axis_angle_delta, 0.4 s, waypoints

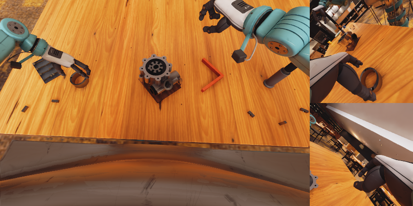R 528 -129 283, 47 33 -82, 67 47 57, 9, tips 15 30 124, 15 63 125, 6 44 74. L 477 364 58, 1 1 -100, -1 100 1, 91, tips 15 6 124, 24 -98 127, 6 -101 126. Base. Head 3 66. Camera 122 3 592, 40 2 -92, 4 -100 0

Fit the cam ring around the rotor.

right position: 0.0 0.0 0.0; thumb: 0.0 0.0 0.0; middle: 0.0 0.0 -0.1
left position: 0.0 0.1 -2.9; rotation: -0.27 -0.06 0.96 0.4; gripper: 9.1; thumb: 0.0 0.0 0.0; index: 0.0 -0.4 -0.2; middle: 0.0 0.0 0.0
